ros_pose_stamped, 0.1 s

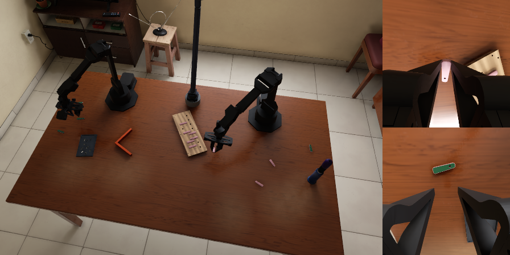R 289 -670 77, 0 0 -100, -5 100 0, 34. L 385 186 81, 21 -15 -96, -1 -99 16, 12. Camera 1114 200 1395, -54 -10 -83, -18 98 -1
right_pose: {position: {x: 0.2885, y: -0.6696, z: 0.0766}, orientation: {x: -0.027, y: 1.000, z: -0.002, w: 0.000}}
right_gripper: {position: 0.0337}
left_pose: {position: {x: 0.3848, y: 0.1864, z: 0.0810}, orientation: {x: 0.991, y: 0.006, z: 0.107, w: 0.079}}
left_gripper: {position: 0.0118}

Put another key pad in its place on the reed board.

right_pose: {position: {x: 0.2886, y: -0.6696, z: 0.0766}, orientation: {x: -0.027, y: 1.000, z: -0.002, w: 0.000}}
left_pose: {position: {x: 0.3806, y: 0.1762, z: 0.0816}, orientation: {x: 0.982, y: 0.134, z: 0.091, w: 0.097}}
left_gripper: {position: 0.0018}
